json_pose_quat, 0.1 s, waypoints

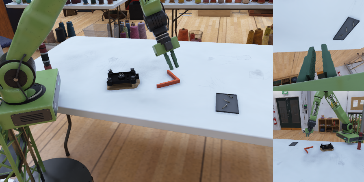R 732 -16 144, 24 -45 -86, 97 12 21, 16. Base. Camera 382 -969 653, 14 84 -52, 98 -21 -7
{"arm": {"position": [0.732, -0.016, 0.144], "rotation": [0.251, 0.658, 0.705, -0.084], "gripper": 0.016}, "base": [0.000, 0.000, 0.000]}

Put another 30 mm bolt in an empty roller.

{"arm": {"position": [0.766, -0.046, 0.144], "rotation": [0.280, 0.709, 0.629, -0.148]}}
